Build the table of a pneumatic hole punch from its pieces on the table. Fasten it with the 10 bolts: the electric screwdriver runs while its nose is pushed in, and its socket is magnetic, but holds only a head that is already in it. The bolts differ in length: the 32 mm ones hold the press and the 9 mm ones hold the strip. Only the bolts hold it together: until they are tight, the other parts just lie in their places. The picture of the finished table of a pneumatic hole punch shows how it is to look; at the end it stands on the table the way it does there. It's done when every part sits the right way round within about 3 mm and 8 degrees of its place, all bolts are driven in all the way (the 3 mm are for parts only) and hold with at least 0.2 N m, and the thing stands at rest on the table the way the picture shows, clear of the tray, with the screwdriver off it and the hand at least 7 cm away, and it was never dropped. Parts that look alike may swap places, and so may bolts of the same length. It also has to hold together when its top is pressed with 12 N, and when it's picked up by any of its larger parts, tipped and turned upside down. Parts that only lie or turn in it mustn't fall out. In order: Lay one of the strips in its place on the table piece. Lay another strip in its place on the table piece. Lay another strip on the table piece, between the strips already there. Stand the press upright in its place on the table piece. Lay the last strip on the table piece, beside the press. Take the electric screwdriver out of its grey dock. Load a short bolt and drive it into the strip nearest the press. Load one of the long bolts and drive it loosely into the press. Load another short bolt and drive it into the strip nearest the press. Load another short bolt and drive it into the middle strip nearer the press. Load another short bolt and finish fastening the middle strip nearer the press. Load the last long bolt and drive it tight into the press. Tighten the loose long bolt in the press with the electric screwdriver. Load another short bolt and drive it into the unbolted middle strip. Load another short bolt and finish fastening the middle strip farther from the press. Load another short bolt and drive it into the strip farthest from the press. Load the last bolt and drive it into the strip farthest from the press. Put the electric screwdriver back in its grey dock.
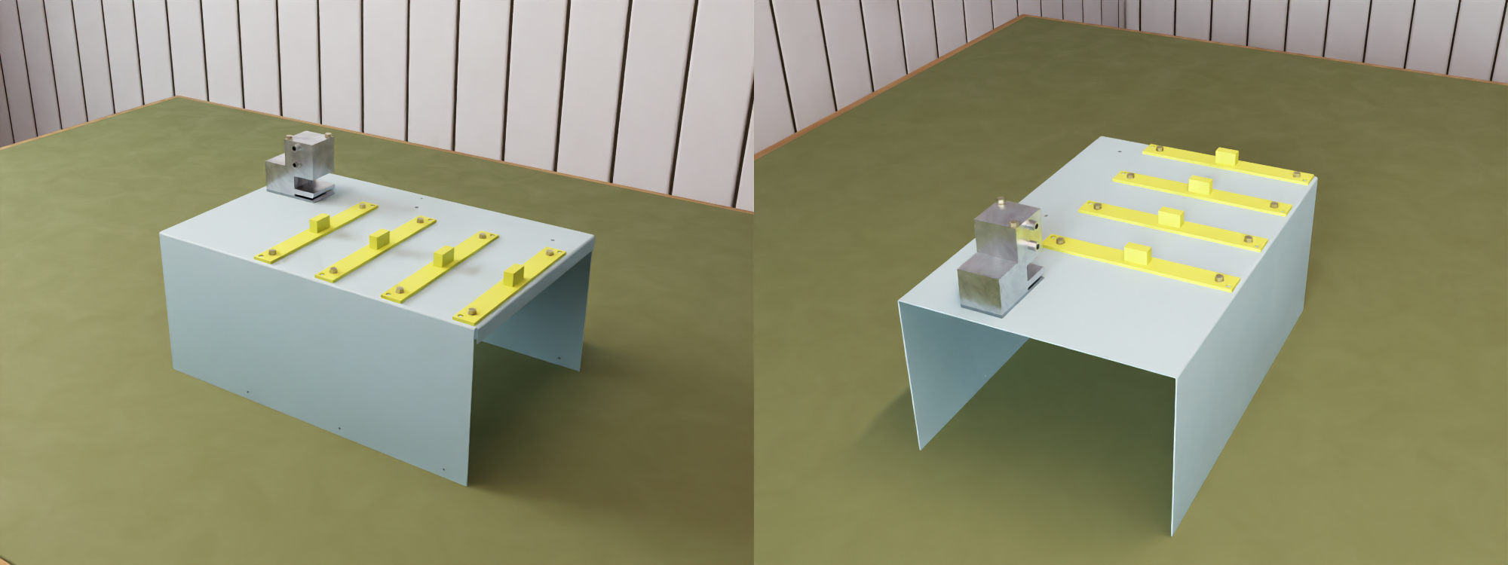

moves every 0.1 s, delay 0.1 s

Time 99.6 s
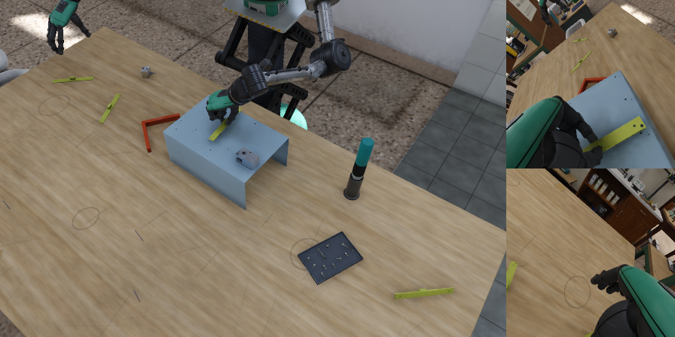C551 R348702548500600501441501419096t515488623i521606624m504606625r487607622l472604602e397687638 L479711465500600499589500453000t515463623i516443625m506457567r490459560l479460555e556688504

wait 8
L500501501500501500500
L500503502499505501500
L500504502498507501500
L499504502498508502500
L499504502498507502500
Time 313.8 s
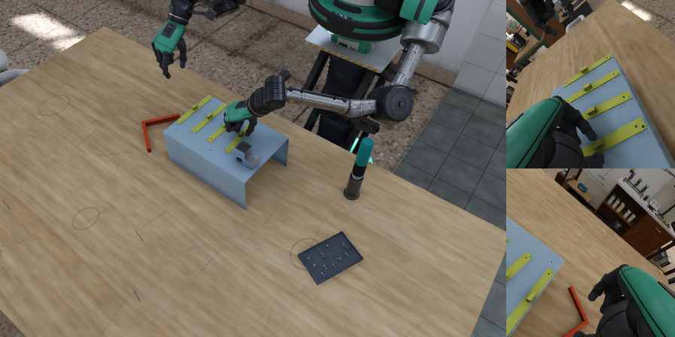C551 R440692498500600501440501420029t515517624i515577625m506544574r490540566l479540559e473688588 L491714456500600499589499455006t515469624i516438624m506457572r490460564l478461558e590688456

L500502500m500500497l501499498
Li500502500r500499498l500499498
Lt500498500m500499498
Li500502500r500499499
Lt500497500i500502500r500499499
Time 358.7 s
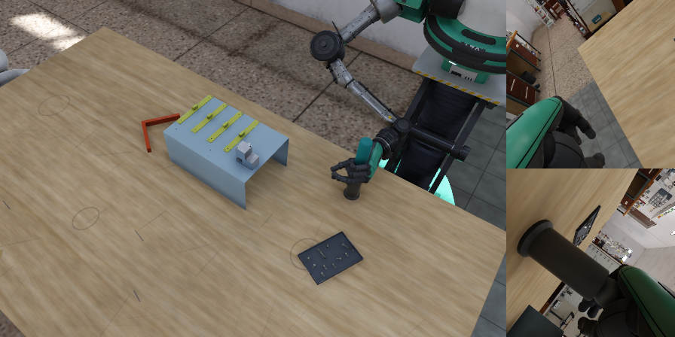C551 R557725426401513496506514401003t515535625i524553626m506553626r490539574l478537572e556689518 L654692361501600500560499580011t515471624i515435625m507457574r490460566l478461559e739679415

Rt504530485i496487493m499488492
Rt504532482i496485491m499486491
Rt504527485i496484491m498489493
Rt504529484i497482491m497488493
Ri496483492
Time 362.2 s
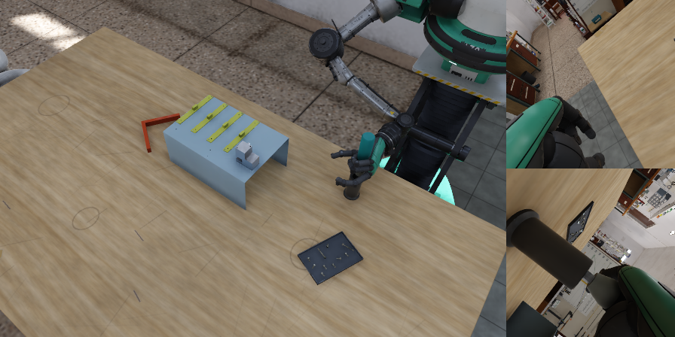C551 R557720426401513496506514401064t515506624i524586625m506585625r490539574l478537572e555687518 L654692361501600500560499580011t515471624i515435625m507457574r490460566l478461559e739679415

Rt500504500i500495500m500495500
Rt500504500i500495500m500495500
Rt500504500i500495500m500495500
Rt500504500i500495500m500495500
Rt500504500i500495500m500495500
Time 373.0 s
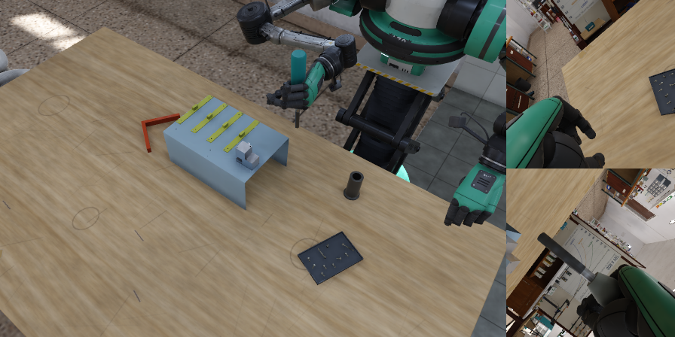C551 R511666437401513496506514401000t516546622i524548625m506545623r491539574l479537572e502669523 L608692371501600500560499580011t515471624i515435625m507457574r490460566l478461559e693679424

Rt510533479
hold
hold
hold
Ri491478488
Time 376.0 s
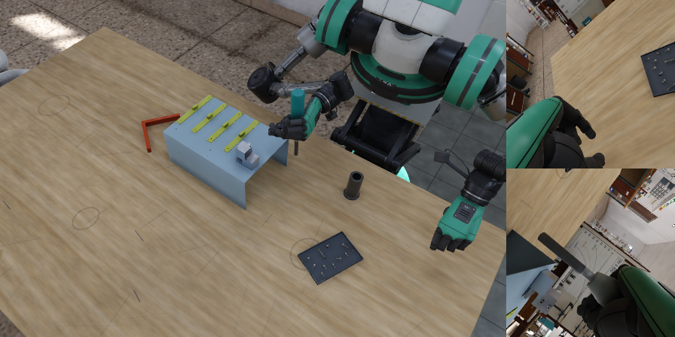C551 R512693436401513496505514401000t516548621i524548625m505538619r491539574l479537572e509721516 L609720371501600500560499580011t515471624i515435625m507457574r490460566l478461559e695708421

L495501500500499501500
L489502499501499502500t500499500i500501500
L479505499502498503500t500497499i500503499
L470507499502496504500t501491498i501509498m500500498r500500498l501499499
L462511499503495505500t501483495i502516495m500500497r500500497l501500497
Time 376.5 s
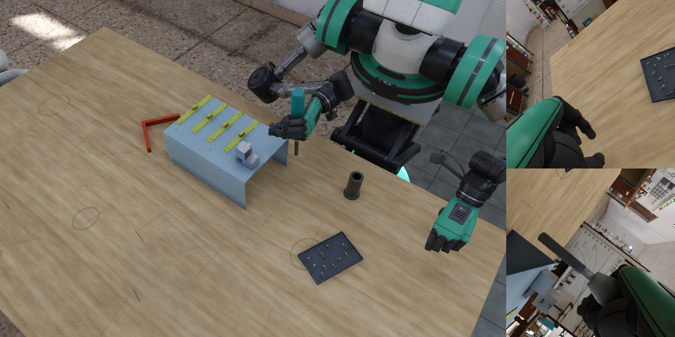C551 R512693437401513497505514401000t516548621i524548625m505538619r491539574l479537572e509721516 L604721371499600502559499581009t515470624i516436625m507457574r490460566l478461559e691709419

L458513500504494506500t502480493i503519493m500500497r500500497l501500497
L456514500504494507500t503478491i504520491m500500497r500500497l500500497
Rt512531480 L456513500503494507500t502484493i503515493m500500497r500500497l500500498
L457512500503495506500t502485494i503514494m500500497r500500497l500499498
L460510500503495505500t502486495m500500497r500500497l501499498
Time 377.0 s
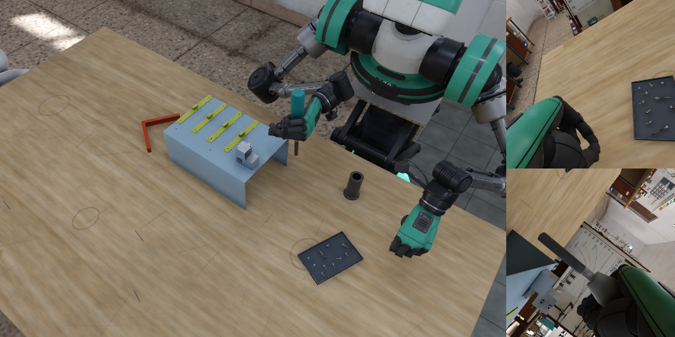C551 R512693437401513497505514401000t516548621i524548625m505538619r491539574l479537572e509722516 L582727371488599508551499586000t516457621i517448622m507457569r490460562l479461555e673718414

L469507500502496504500t501493498i500507497m500500497r500500497l500499498
Ri491476486 L479505501501497504500t498509503i493490503m500500502r500500502l500500502
R501499500 L489503501i494491503m500500506r500500507l500501506
Lt500508503r499498505
Li498499501m499500505r499499504
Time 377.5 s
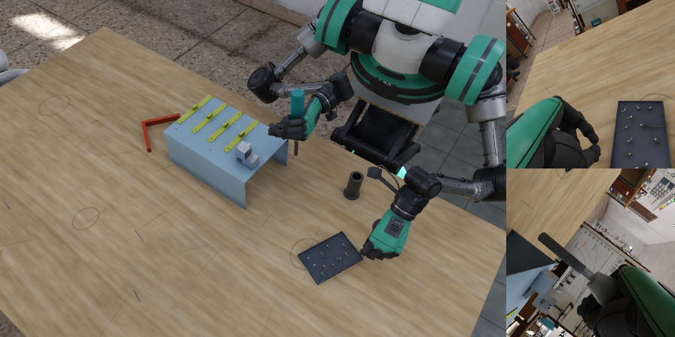C551 R512693436401513497505514401000t516548621i524548625m505538619r491539574l479537572e509722516 L568731371481598511546499589000t515462623i517442625m507457569r491460562l479460556e661721414

hold
Lr500501501
hold
Lt500501500i500498500
Lt500510502i499487502
Lt500526502i499471502
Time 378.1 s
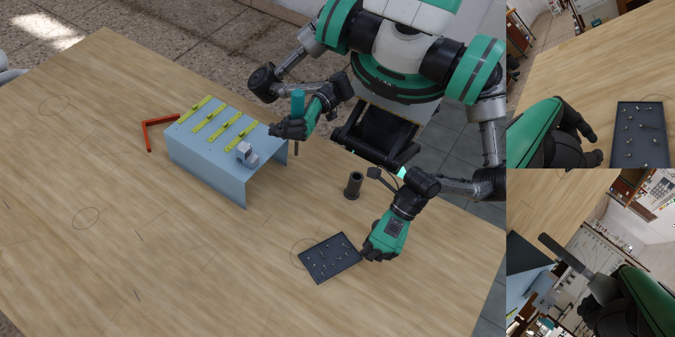C551 R512693436401513497505514401000t516548621i524548625m505538619r491539574l479537572e509722516 L567731371481598511546499589002t515466625i516441626m506457574r490460566l479461559e662721414

Lt500538500i499462499
Lt500536497i500466496
Lt501523496
hold
Lt500504499
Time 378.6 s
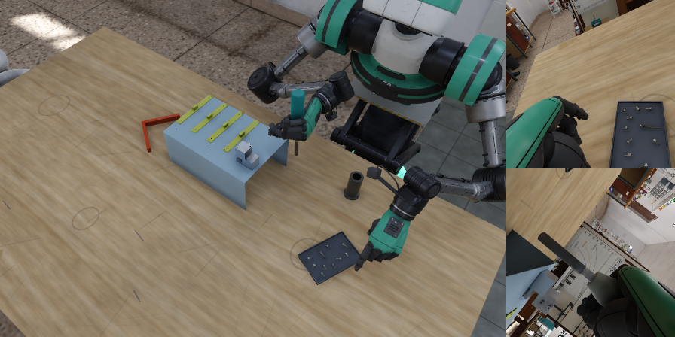C551 R512693436401513497505514401000t516548621i524548625m505538619r491539574l479537572e509722516 L567731371481598511546499589067t515508624i515396624m506457574r490460566l479461559e662721414

hold
Rt513531480
Lt500490501i500505501
Lt500488502i500510502
Lt500486501i500512501
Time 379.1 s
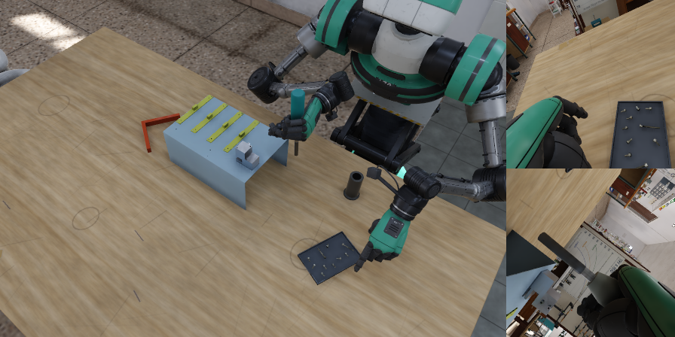C551 R512693436401513497505514401000t516548621i524548625m505538619r491539574l479537572e509722516 L567731371481598511546499589070t515511623i515395624m506457574r490460566l479461559e662721414

Li500513496
Li500512491
Ri491476486 Li501512484
Lt500500497i501511486
Lt500496494i501510492
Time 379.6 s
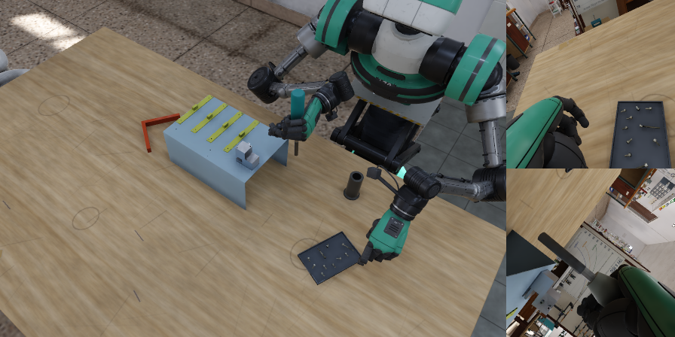C551 R512693436401513497505514401000t516548621i524548625m505538619r491539574l479537572e509722516 L567731371481598511546499589043t515496625i516420613m506457574r490460566l479461559e662721414

Lt501490486i501510498
Lt501489484i502511500
Lt501490487i502512500
Lt501491494i501506500
Lt501491498i500506500
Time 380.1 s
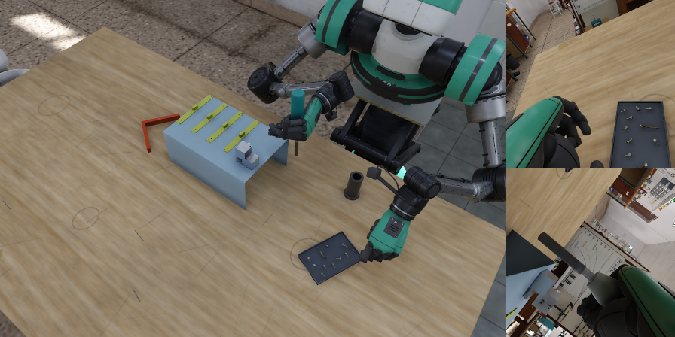C551 R512693436401513497505514401000t516548621i524548625m505538619r491539574l479537572e509722516 L567731371481598511546499589021t516482607i518436608m506457574r490460566l479461559e662721414

Lt501489500
Lt501491500
Ri491475486 Lt500491500
Lt500499498i501505497m500499499r500500499
Lt500493495i502512493m500500497r500500497l500500498
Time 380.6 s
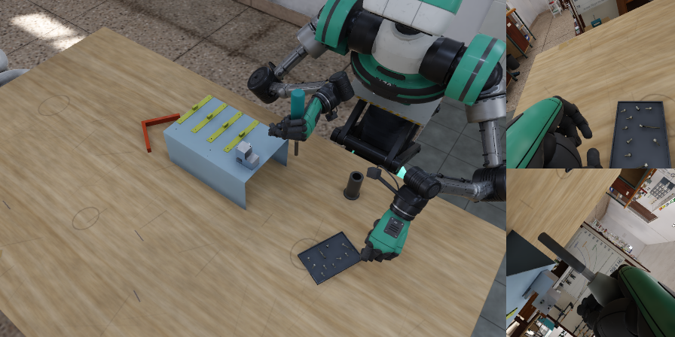C551 R512693436401513497505514401000t516548621i524548625m505538619r491539574l479537572e509722516 L567731371481598511546499589005t517468607i518440608m506457574r490460566l479461559e662721414

Lt502487492i504516489
Lt501488495i502511494m500500497r500500497l501500497
Rt514531480 Lt500505504i498490506m500500502r500500502l500500502
Lt499504504r500500502l500500502
Lm500500504
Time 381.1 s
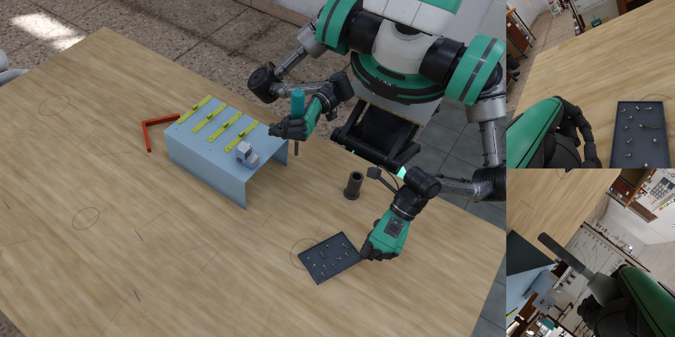C551 R512693436401513497505514401000t516548621i524548625m505538619r491539574l479537572e509722516 L567731371481598511546499589000t518463604i520446605m506457572r490460564l479461558e662721414

Lr500500501l500500501
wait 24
Ri491475485
hold
hold
hold
hold
hold
hold
L499502502500501500500
L498507504500502500500
L495514506500504500500
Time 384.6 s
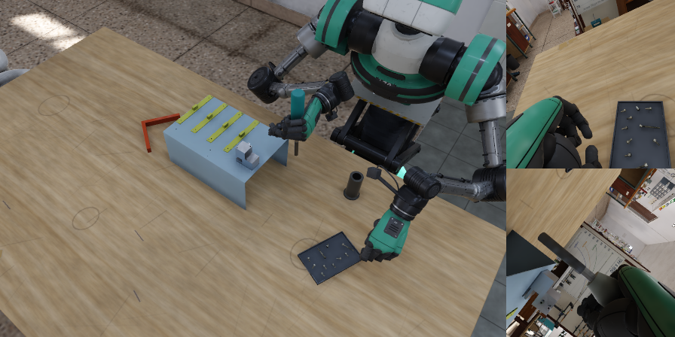C551 R512693436401513497505514401000t516548621i524548625m505538619r491539574l479537572e509722516 L567731372481598511546499589002t517466606i518440608m506457575r490460566l478461559e662722414

L492519508500507500500
L492521509500507500500
L494518507500506500500
L497512505500504500500
hold
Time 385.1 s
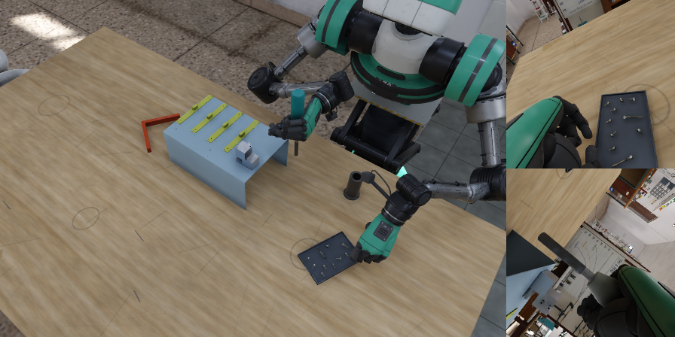C551 R512693436401513497505514401000t516548621i524548625m505538619r491539574l479537572e509722516 L564739375483598513554499584002t517466606i518440608m506457575r490460566l478461559e662724416

hold
hold
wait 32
L499502501
L497507502
L495513503
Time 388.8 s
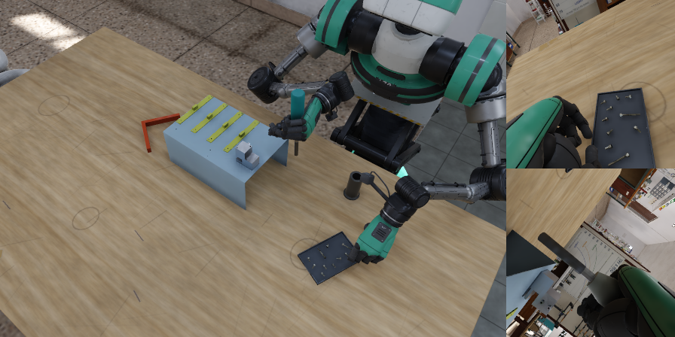C551 R512693436401513497505514401000t516548621i524548625m505538619r491539574l479537572e509722516 L564742376483598513556499583002t517466606i518440608m506457575r490460566l478461559e662725417

L493520503
L493522503499499501500
L497519502
L500512501
L501504500500500500500
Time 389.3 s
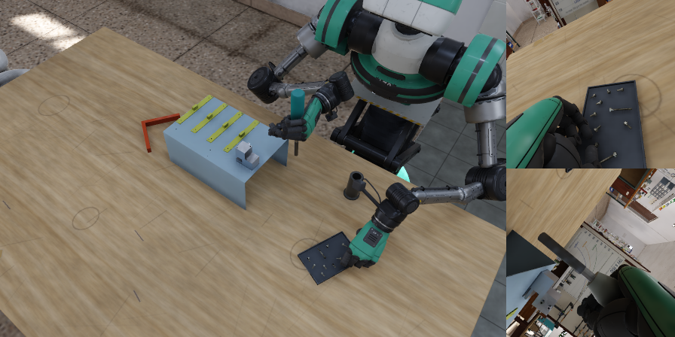C551 R512693436401513497505514401000t516548621i524548625m505538619r491539574l479537572e509722516 L561751377482598513555499583002t517466606i518440608m506457575r490460566l478461559e662728420

hold
L500499500
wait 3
L501500500
L501502500
L501503500
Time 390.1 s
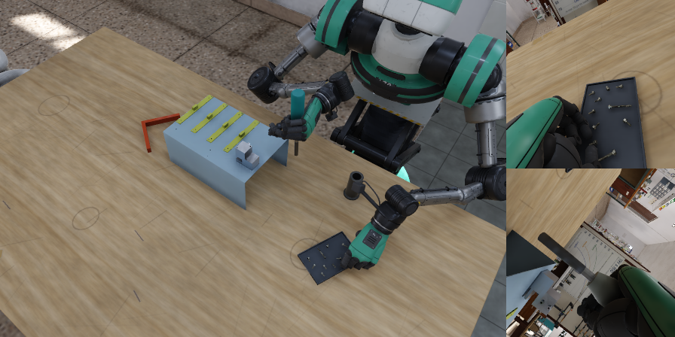C551 R512693436401513497505514401000t516548621i524548625m505538619r491539574l479537572e509722516 L561752377482598513555499583002t517466606i518440608m506457575r490460566l478461559e662728420

L501503501
L500499501
hold
Rt514530481 L500499500
hold
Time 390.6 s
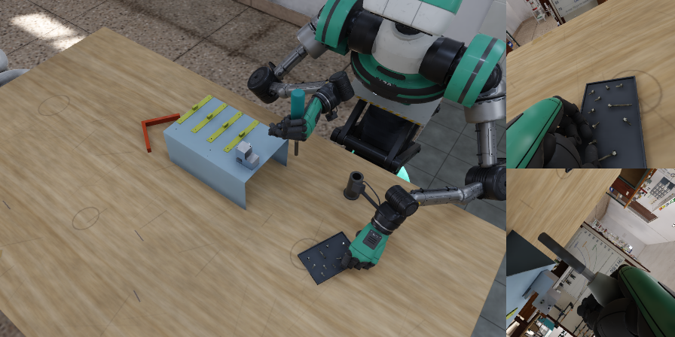C551 R512693436401513497505514401000t516548621i524548625m505538619r491539574l479537572e509722516 L561753377482598513555499583002t517465606i518440608m506457575r490460566l478461559e662728420

hold
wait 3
L500501501
L499503501t500498501i500502500
Lt500495500i500505500
hold
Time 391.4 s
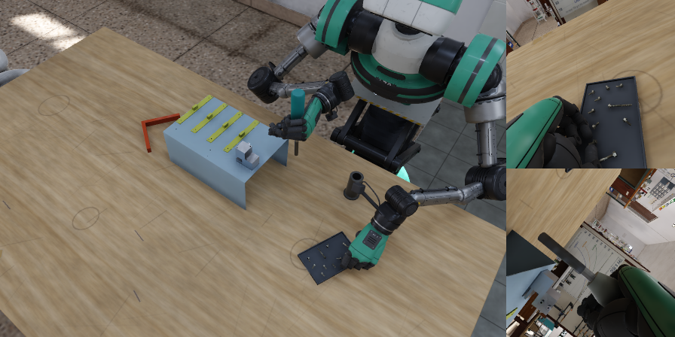C551 R512693436401513497505514401000t516548621i524548625m505538619r491539574l479537572e509721516 L561753377482598512555500583000t517464606i518441608m506457575r490460566l478461559e662728420

Li500505500
Li501505500
hold
Lt500497500i500499500
Lt500501500i500501500
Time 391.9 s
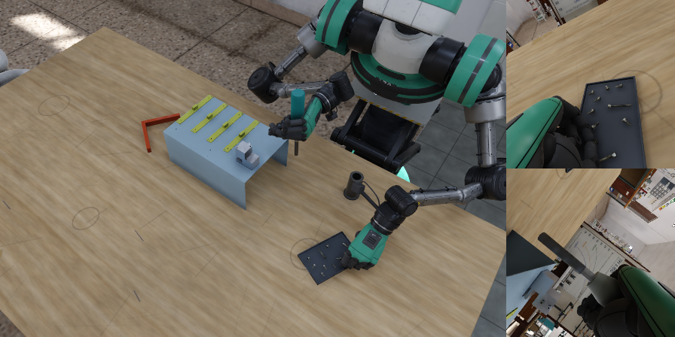C551 R512693436401513497505514401000t516548621i524548625m505538619r491539574l479537572e509722516 L561753377482598512555499583000t518461606i519448608m506457574r490460566l478461559e662728420

Lt500498499i500503499m500499498r500499499l501500499
Li501505498m500500497r500500497l501500497
L501500500m500500497
L501497500i500503499m500500497r500500497
L501493500m500500497r500500497l500500498
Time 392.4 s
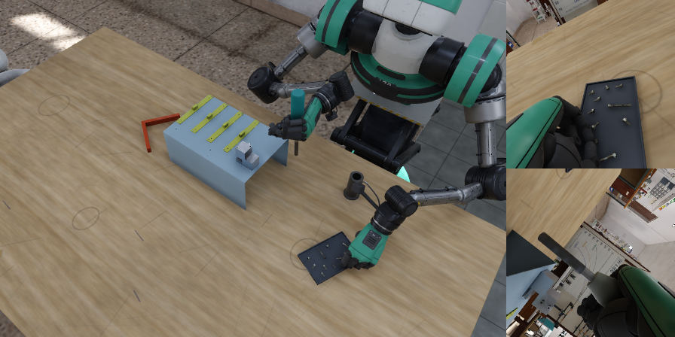C551 R512693436401513497505514401000t516548621i524548625m505538619r491539574l479537572e509722516 L561753377482598513555499583000t518461606i520448608m506457571r490460563l479461557e662728420

L501488500i500502499m500500497l500500498
L500487500m500500497r500499498l500499498
L500489500
L500493500
L500496500
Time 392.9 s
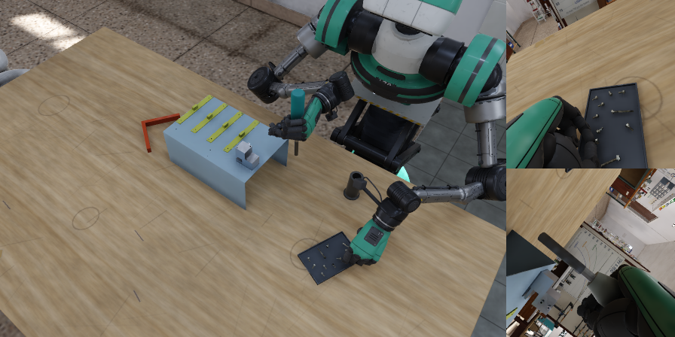C551 R512693436401513497505514401000t516548621i524548625m505538619r491539574l479537572e509722516 L561748377482598512555499583000t517461606i519448608m506456567r490459560l479460554e661727419

hold
hold
L500500501
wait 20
Lt501498499
hold
hold
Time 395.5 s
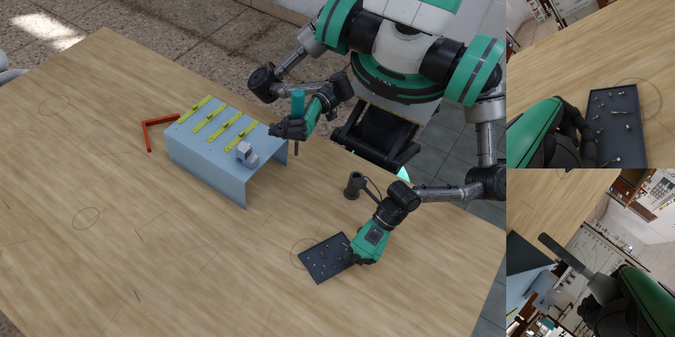C551 R512693436401513497505514401000t516548621i524548625m505538619r491539574l479537572e509722516 L561748377482598513555499583000t517461606i519448608m506456567r490459560l479460554e661727419

hold
Ri490474485
hold
Ri490474484
hold
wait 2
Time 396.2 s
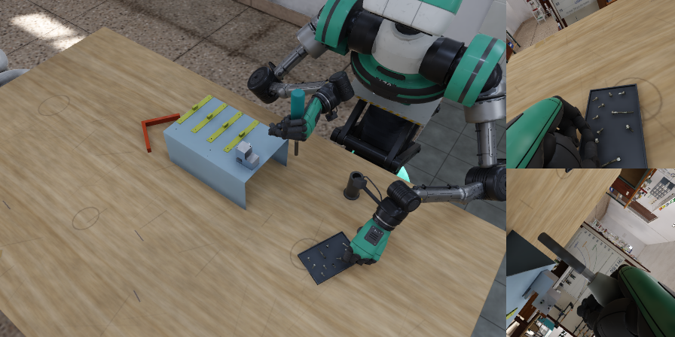C551 R512693436401513497505514401000t516548621i524547625m505538619r491539574l479537572e509722516 L561748377482598513555499583000t518461606i519448608m506456567r490459560l479460554e661727419

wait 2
Lt500498499
L500497501501500501500
L501494503502500504500
L501490508505501508500
L502485514508502512500
R503496497500499499500 L503479518510502516500
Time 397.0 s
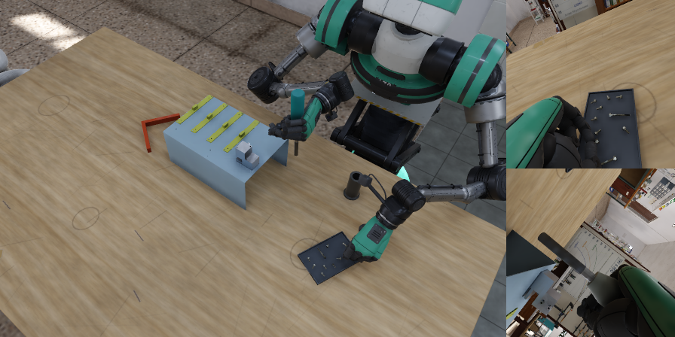C551 R512693436401513497505514401000t516548621i524547625m505538619r491539574l479537572e509722516 L561745379475595518556499583000t518461606i519448608m506456567r490459560l479460554e663728419

R508491492499497498500 L504476521512502519500
R514486487498494498500 L505476523513502521500
R518481483498492498500 L505478525513503521500
R522477478498490497500 L503479524513504520500
R525473473497488496500 L502479522514504520500t500497499
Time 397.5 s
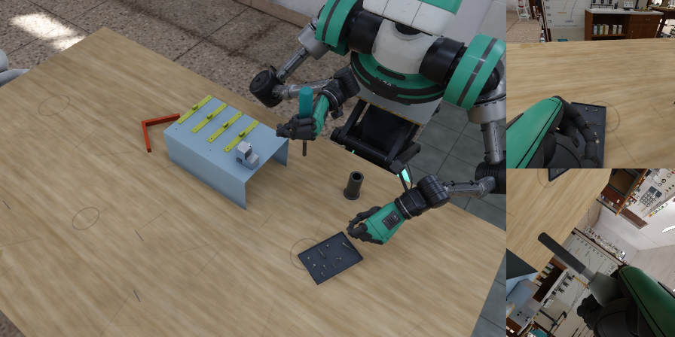C551 R518687430402514488514512402000t516548621i524547625m505538619r491539574l479537572e511721510 L562732392447576538559501580000t518461606i519448608m506456567r490459560l479460554e672732427

R526471469497486496500 L500478518515503520500
R526470467496486496500 L498478515515503519500
R526471466496486496500 L495477511515504519500
R525473466496486497500e503479478 L492477509515504519500
R525474467496485497500e496472482 L489477506516503519500
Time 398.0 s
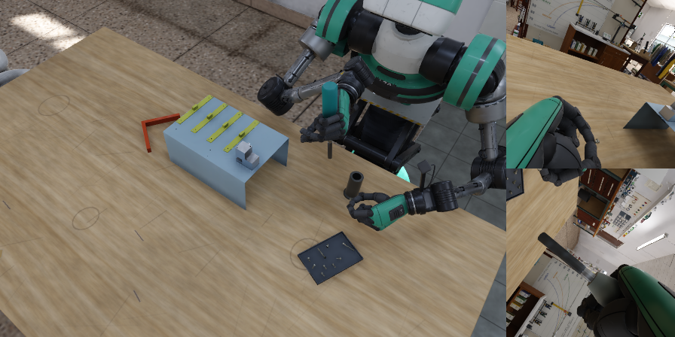C551 R531673412408518464537505407000t516548621i524547625m505538619r491539574l479537572e517715495 L560719400430541558564501577000t518461606i519448608m506456567r490459560l479460554e673737436

R525473468497485496500e491465485 L487478504516503518500
R524472469497485496500e491462487 L486477501516503518500
R523471470496486496500e492461489 L485476500516503518500
R521474472497487496500e497469491 L486478501515502517500
R520477476497488496500 L488481504514502515500
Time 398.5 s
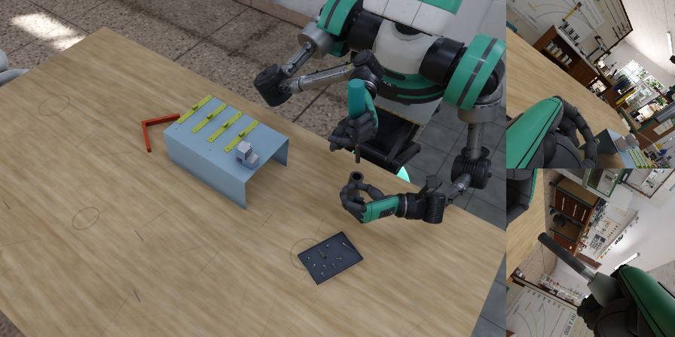C551 R544660394420519443558497419000t516548621i524547625m505538619r491539574l479537572e514697486 L554705402427499568568500573000t518460606i519448608m506456567r490459560l479460554e662743441

R517481482498490497500 L491486505510501511500
R515486486498492498500e503489493 L495491504507500507500
R509491491 L497495502504500504500
R504496496500498499500
hold
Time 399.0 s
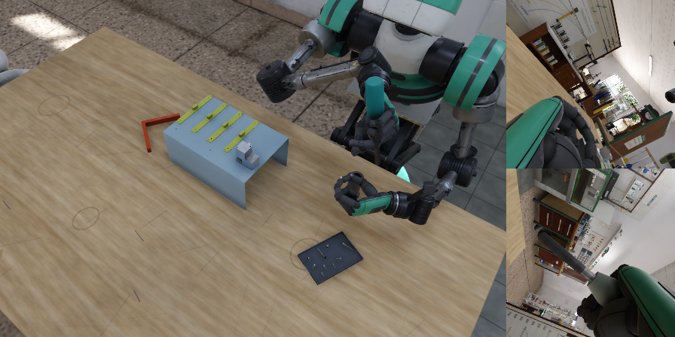C551 R551653386429520432568493427000t516548621i524547625m505538619r491539574l479537572e516690482 L550699403429479567569499572000t518460606i519448608m506456567r490459560l479460554e654746446

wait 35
Ri490476485
hold
hold
hold
R500499501
R497502502501500502500
